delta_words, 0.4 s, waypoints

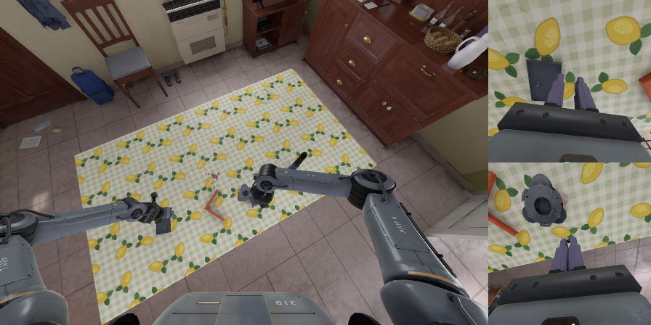R 71 812 114, 1 100 0, 92 -1 38, 6. L -407 922 60, 1 100 4, 99 -1 11, 23. Base. Head 0 69. Camera 984, 0 93 36, 100 0 0

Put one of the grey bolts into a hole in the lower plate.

R right 0 close 6 L left 4 down 2 near 1 cw 1 tipleft 1 B500500500 E499500
